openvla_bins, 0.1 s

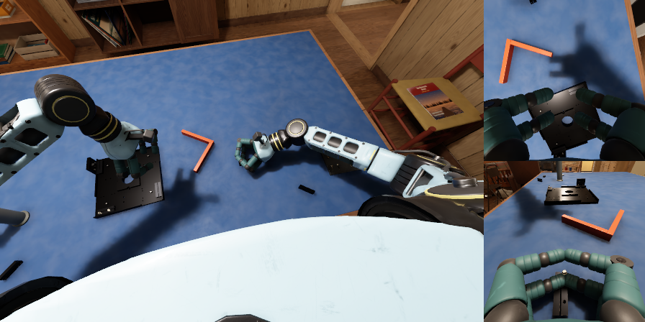R -20 -3 639, -88 38 30, -23 -87 43, 0, tips 19 -5 109, 19 6 109, -19 4 108, -19 -4 107. L -245 0 500, 21 45 87, -11 89 -44, 26, tips 19 21 109, 19 -21 109, -19 -21 109, -19 21 109. Base. Camera 1359, 0 -44 -90

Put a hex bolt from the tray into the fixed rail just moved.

128 128 127 126 121 132 0 128 128 128 128 128 128 128 128 128 128 128 128 128 128 128 128 128 128 58 128 128 128 128 128 128 128 128 128 128 128 128 128 128 128
